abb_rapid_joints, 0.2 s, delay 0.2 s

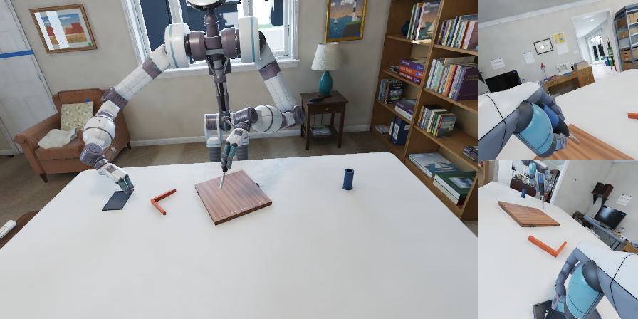R joints 9 61 -19 89 107 -53 -65, 512 -445 33, -2 20 -98, 60 79 15, 0, tips 24 49 133, 28 65 135, 9 55 84. L joints 7 27 -27 129 1 -56 44, 546 60 178, 35 -31 -88, -92 3 -38, 21, tips 21 -37 153, 33 -81 155, 9 -76 154. Torso joints 563. Base. Camera 1546 199 760, -87 -7 -49, -4 100 -9
T_ROB_R: MoveAbsJ [9.2,60.8,-19.1,88.7,106.6,-52.6,-64.7], vmax, fine, tool0;
T_ROB_R: g_MoveTo 0.0;
T_ROB_R: Set_thumb [24.1,49.3,132.5];
T_ROB_R: Set_index [27.8,65.0,135.2];
T_ROB_R: Set_middle [9.1,54.7,84.5];
T_ROB_L: MoveAbsJ [7.4,26.9,-26.9,128.8,1.1,-55.7,44.1], vmax, fine, tool0;
T_ROB_L: g_MoveTo 20.6;
T_ROB_L: Set_thumb [21.3,-37.2,153.1];
T_ROB_L: Set_index [33.4,-80.6,154.5];
T_ROB_L: Set_middle [9.1,-75.9,153.7];
Set_torso [562.7];
Set_base [0.0,0.0,0.0];

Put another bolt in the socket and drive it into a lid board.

T_ROB_R: MoveAbsJ [16.7,56.7,-25.0,89.0,105.0,-55.3,-51.8], vmax, fine, tool0;
T_ROB_R: Set_thumb [25.0,52.0,131.4];
T_ROB_R: Set_index [27.9,63.1,134.1];
T_ROB_R: Set_middle [9.0,54.1,84.7];
T_ROB_L: MoveAbsJ [7.3,27.0,-26.8,128.9,1.2,-55.7,44.1], vmax, fine, tool0;
T_ROB_L: g_MoveTo 5.7;
T_ROB_L: Set_thumb [27.3,-69.2,141.1];
T_ROB_L: Set_index [30.0,-57.0,146.7];
T_ROB_L: Set_middle [9.3,-68.0,150.7];
Set_base [-0.1,0.0,0.0];
